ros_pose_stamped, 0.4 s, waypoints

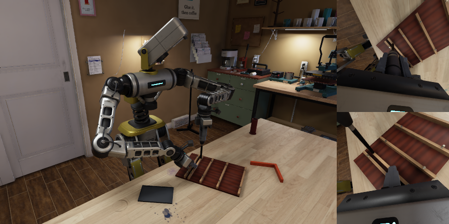R 378 31 35, 17 71 -68, 97 -23 1, 0. L 341 125 155, 0 -1 -100, 87 -50 0, 29. Base. Camera 981 -655 679, -71 60 -36, 64 77 0
right_pose: {position: {x: 0.3775, y: 0.0310, z: 0.0348}, orientation: {x: -0.718, y: -0.571, z: -0.315, w: 0.244}}
right_gripper: {position: 0.0000}
left_pose: {position: {x: 0.3411, y: 0.1248, z: 0.1554}, orientation: {x: 0.866, y: 0.501, z: -0.003, w: 0.002}}
left_gripper: {position: 0.0294}
base: {forward: 0.0000, left: 0.0000, turn_left: 0.000}

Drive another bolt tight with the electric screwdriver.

right_pose: {position: {x: 0.3768, y: 0.0293, z: 0.0280}, orientation: {x: -0.726, y: -0.571, z: -0.303, w: 0.236}}
right_gripper: {position: 0.0004}
left_pose: {position: {x: 0.3414, y: 0.1247, z: 0.1766}, orientation: {x: 0.865, y: 0.501, z: 0.000, w: 0.003}}
left_gripper: {position: 0.0004}
base: {forward: 0.0009, left: 0.0000, turn_left: 0.000}
